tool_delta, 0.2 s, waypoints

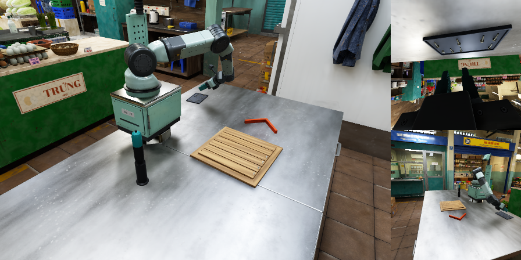R 59 571 1443, -66 59 47, -51 11 -85, 25. Camera 649, 1 53 85, 100 -2 0

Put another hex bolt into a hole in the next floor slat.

R493477532501491500500
